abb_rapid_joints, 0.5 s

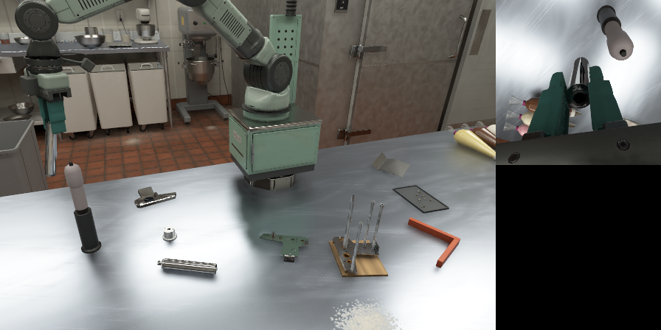R joints 67 44 -15 68 9 65 -24, 147 -620 318, -3 -8 -100, 84 54 -6, 24. Camera 975 -466 579, -84 32 -44, 35 94 1
MoveAbsJ [67.0,43.7,-15.1,68.1,9.0,65.0,-24.2], vmax, fine, tool0;
g_MoveTo 23.9;

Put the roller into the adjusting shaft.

MoveAbsJ [62.9,34.0,-12.0,73.4,4.2,66.3,-35.6], vmax, fine, tool0;
g_MoveTo 14.0;
